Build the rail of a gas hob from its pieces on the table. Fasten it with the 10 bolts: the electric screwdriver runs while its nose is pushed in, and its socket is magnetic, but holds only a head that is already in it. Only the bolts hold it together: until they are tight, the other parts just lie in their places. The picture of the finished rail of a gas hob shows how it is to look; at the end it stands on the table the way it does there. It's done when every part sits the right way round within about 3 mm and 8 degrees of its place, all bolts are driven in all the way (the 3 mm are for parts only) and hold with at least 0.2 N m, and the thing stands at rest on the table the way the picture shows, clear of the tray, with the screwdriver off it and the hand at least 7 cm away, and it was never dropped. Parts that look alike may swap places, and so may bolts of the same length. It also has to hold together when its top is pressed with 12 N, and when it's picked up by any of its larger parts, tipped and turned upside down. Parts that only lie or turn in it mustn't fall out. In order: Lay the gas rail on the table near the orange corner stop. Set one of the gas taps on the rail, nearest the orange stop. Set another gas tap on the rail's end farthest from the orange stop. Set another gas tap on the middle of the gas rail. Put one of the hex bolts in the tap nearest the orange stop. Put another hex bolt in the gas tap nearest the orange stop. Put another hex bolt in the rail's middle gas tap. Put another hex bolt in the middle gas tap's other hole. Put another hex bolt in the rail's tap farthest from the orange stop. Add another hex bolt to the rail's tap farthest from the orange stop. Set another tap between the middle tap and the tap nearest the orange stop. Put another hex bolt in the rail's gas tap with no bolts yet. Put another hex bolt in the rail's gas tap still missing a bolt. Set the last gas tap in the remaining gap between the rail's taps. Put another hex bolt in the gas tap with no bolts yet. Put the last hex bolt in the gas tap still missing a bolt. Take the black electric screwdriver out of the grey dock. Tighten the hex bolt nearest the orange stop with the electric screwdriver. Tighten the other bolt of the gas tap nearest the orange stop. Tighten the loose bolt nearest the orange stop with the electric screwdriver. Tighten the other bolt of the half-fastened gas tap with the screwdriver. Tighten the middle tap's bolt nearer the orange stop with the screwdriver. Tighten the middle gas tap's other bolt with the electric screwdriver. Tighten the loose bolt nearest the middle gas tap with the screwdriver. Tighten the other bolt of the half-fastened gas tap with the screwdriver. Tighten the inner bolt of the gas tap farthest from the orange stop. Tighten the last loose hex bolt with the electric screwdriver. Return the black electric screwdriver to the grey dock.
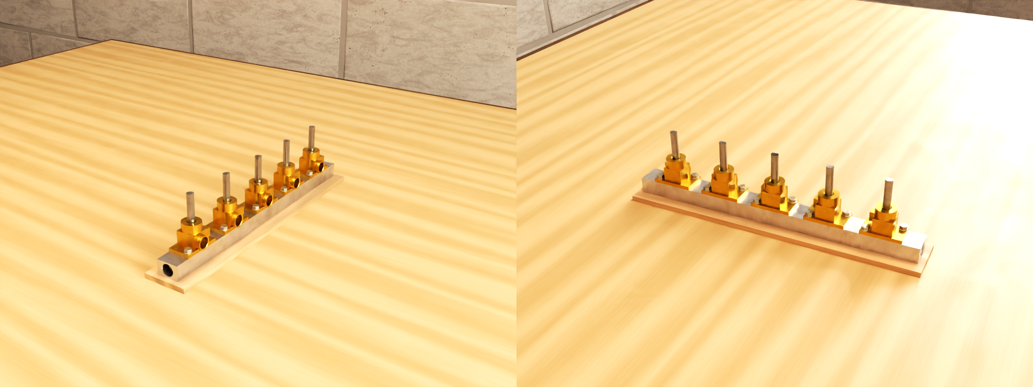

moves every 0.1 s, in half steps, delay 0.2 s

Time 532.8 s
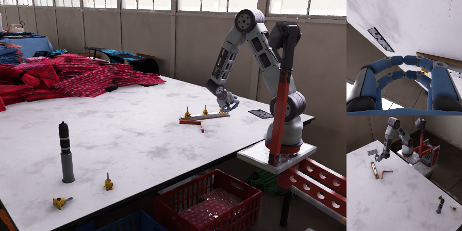C519 R590639691550562560419558507000t518492630i518507630m482510631r482490631e590515626

R490492498485478474500
R490492498487478472500
R490492498487478472500
R488490498485480472500
R488490500485480472500
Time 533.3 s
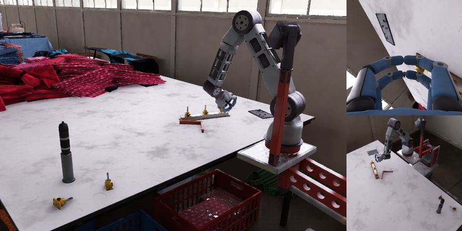C519 R587636691553557563438577483000t518492630i518507630m482510631r482490631e587516626

R486490500485480470500
R484490500485480470500
R484490502485480472500
R486492502485482472500
R484490502485482470500
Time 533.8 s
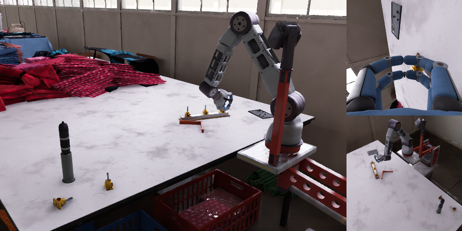C519 R583633691555551566465586462000t518492630i518507630m482510631r482490631e584517624

R482490500485482472500
R490492500492488482500
R496498500498496492500
hold
R500500500
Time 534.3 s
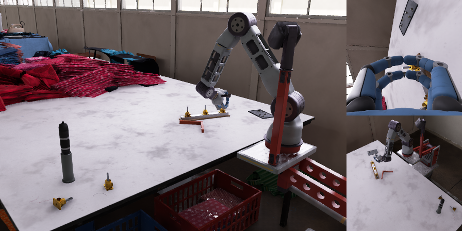C519 R580631692556547568490586450000t518492630i518507630m482510631r482490631e581518624

hold
R498498500498500498500
R492496500494494488500
R484492502487486478500
R478490503485484470500
R478488503483484468500
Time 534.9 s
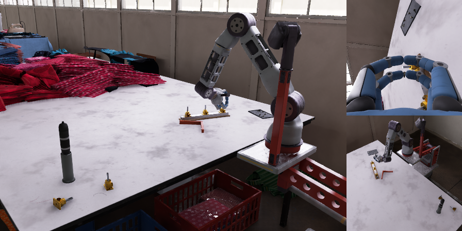C519 R579630692557545568497585447000t518492630i518507630m482510631r482490631e580519624

R476490503483484470500
R476488503485484470500
R474490503485484468500
R472490503483486468500
R472492503483486468500
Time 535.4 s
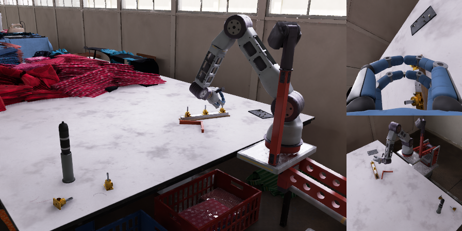C519 R572627693559539571528572437000t518492630i518507630m482510631r482490631e577521623

R470492503483486470500
R470492503483488470500
R470492503483488468500
R468494503483488468500
R466494503483488468500
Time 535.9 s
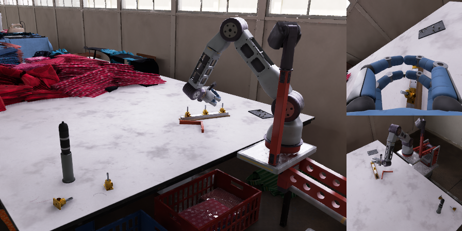C519 R564625693561533572554550432000t518492630i518507630m482510631r482490631e572524623

R464498501483488468500
R462502501483488468500
R462508503483490468500
R464516503483490468500
R470524501483490468500
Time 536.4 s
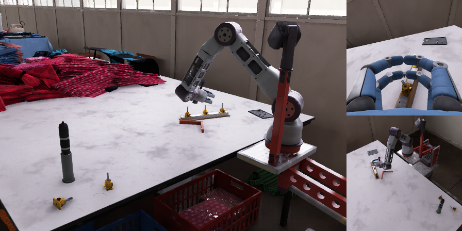C519 R555624694562527574572519433000t518492630i518507630m482510631r482490631e566529623

R474532501485492470500
R484542502490494480500
R492552502494496490500
R498544502498498496500
R500534500
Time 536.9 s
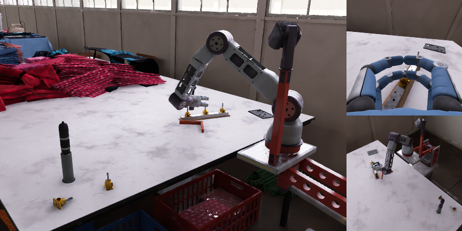C519 R548633694563521575578493437000t518492630i518507630m482510631r482490631e557539624

R502520500
R500514500
R500508500
R500506500
hold
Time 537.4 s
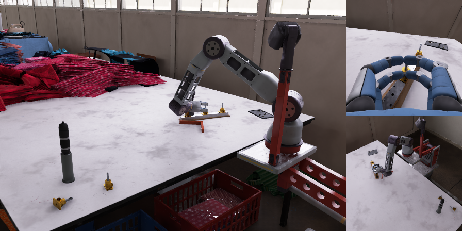C519 R548640695562521575578492438000t518492630i518507630m482510631r482490631e553545626

hold
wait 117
R502504498
R502506498
R502508498
R502508498
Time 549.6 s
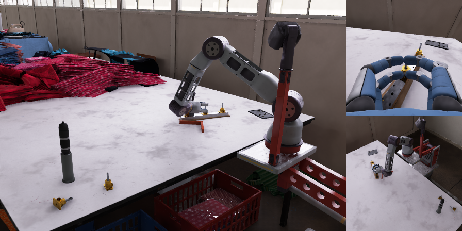C519 R548641694562521575578492438000t518492630i518507630m482510631r482490631e553546626

R502508498
R502506498
R502504500
R500504500
hold
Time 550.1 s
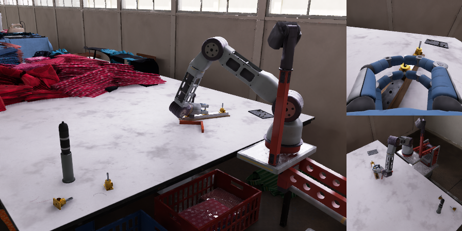C519 R549643694562521575578492438000t518492630i518507630m482510631r482490631e552547627

hold
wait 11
R500502500
R500502500502500500500
hold
hold
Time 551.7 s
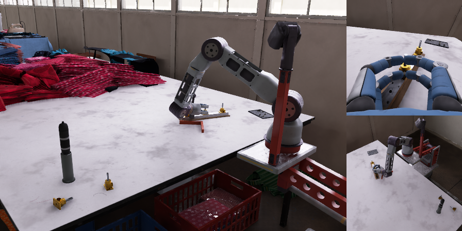C519 R549643694562521575578492438000t518492630i518507630m482510631r482490631e552547627

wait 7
R500504500
R500506500
hold
hold
hold
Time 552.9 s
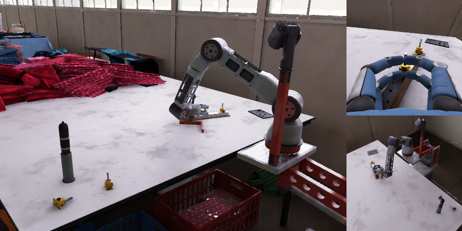C519 R549644694562520575578492438000t518492630i518507630m482510631r482490631e551548627

hold
hold
hold
hold
hold
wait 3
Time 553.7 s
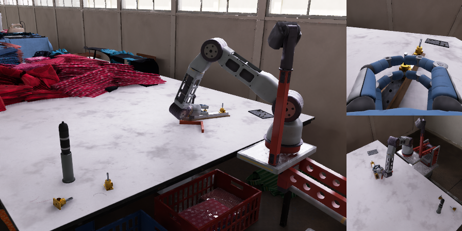C519 R549644694562520575578492438000t518492630i518507630m482510631r482490631e551548627

hold
hold
hold
hold
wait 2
R500504500
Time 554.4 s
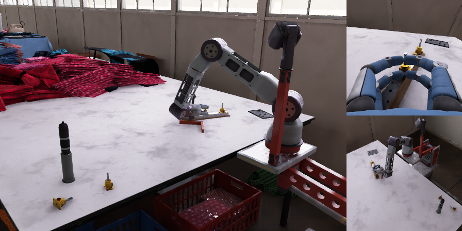C519 R549644694562520575578492438000t518492630i518507630m482510631r482490631e551548627

R500506502498500498500
Rt500499500i500501500m500497498r500503498
Rt500498500i500503501m500500499r500500499
Rt500497500i500505501m500501499r500498499
Rt500497500m500502499
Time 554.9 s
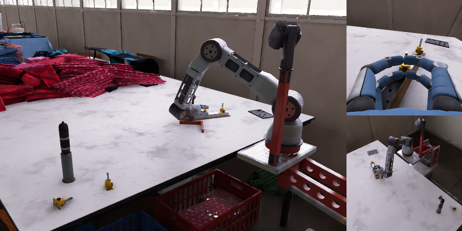C519 R549645694563520575578491438000t518492630i518507630m482510631r482490631e551549627

hold
R500498500m500501500
R500492500
R500484500
R500470500
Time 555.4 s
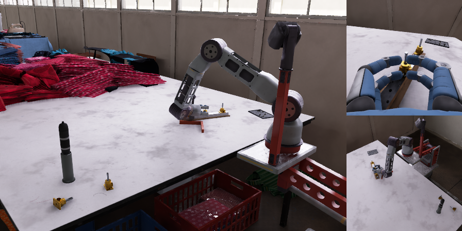C519 R549644694563520575578491438007t518489630i518512631m482512630r482488630e551549627

R500458500
R500448500
R500448500
R500452500
R500462500
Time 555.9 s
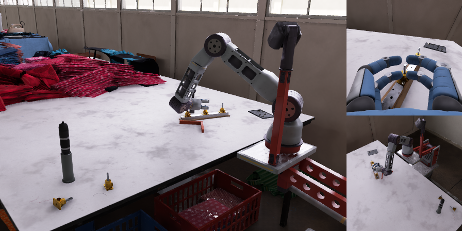C519 R549634694563520575578491438007t518489630i518512631m482512630r482488630e555542625

R500478500
hold
hold
hold
hold
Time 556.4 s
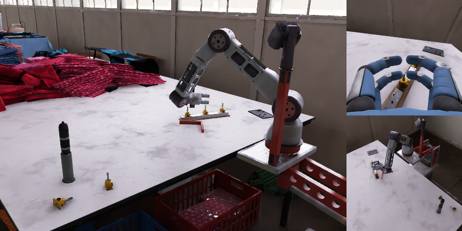C519 R549628694563520575578491438007t518489630i518512631m482512630r482488630e559537624

hold
hold
hold
hold
hold
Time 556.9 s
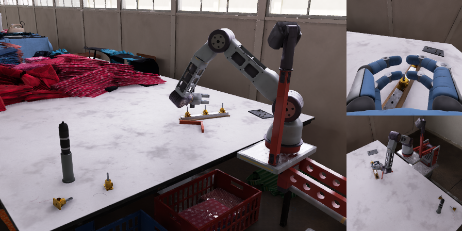C519 R549628694563520575578491438007t518489630i518512631m482512630r482488630e559537624

hold
hold
hold
hold
hold
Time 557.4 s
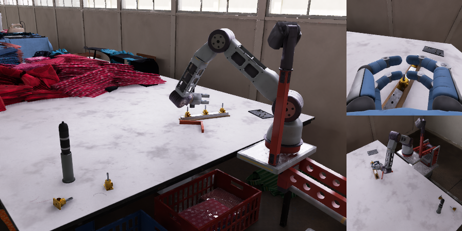C519 R549628694563520575578491438007t518489630i518512631m482512630r482488630e559537624

R506500500502502504500t500497500i500502500m500502500r500498500
R520502500508504518500
R536504501517508532500i500502500m500502500r500498500
R548506503525514545500
R556510503531518557500
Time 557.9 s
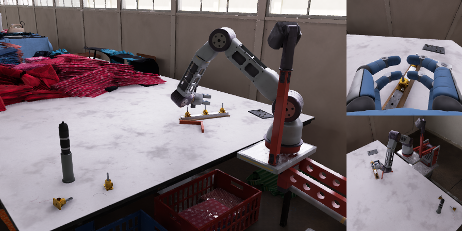C519 R552628694562522575577501436011t518486630i518513631m482513630r482487630e560536624

R560510501538522567500
R562512500540528573500
R558514499542532577500
R554514497542534577500
R550516497540536575500
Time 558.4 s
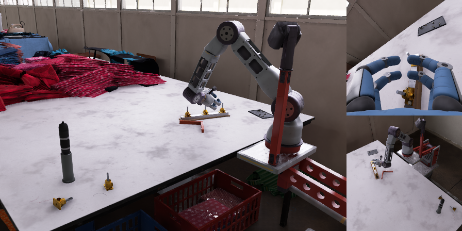C519 R567631694560535572545560434012t518486630i518514631m482514630r482486630e569528625

R546516499538540573500
R542516501538544573500
R538516501538546571500
R534514501538546571500
R530514501536548569500
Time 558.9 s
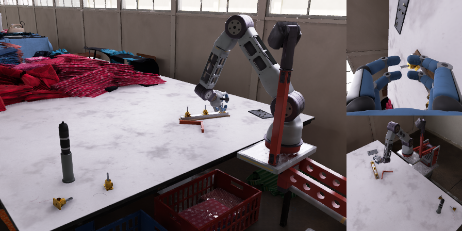C519 R580636694556549567470587460012t518486630i518514631m482514630r482486630e579521627

R528512501534552567500
R526514503534556567500
R524510505534558565500
R524510505532558563500
R522506507532560563500
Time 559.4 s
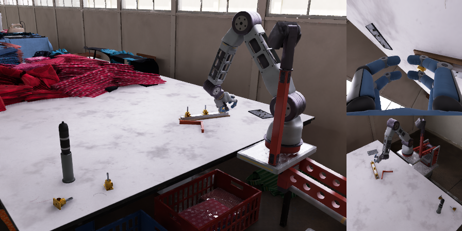C519 R588640694550562560417553514012t518486630i518514631m482514630r482486630e587517628

R522504509529562561500
R522504511527564559500
R524502513525568557500
R526500513525570555500
R526498515525570553500
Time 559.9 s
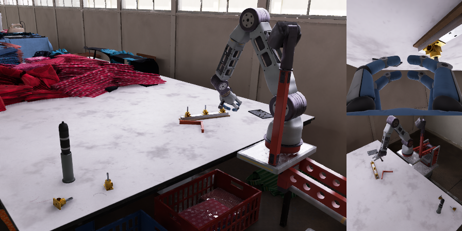C519 R594642696543574551428494569012t518486630i518514631m482514630r482486630e596513629

R528496517523572551500
R532498517521574550500
R534496517519576548500
R536496515517576548500
R540496515517578546500
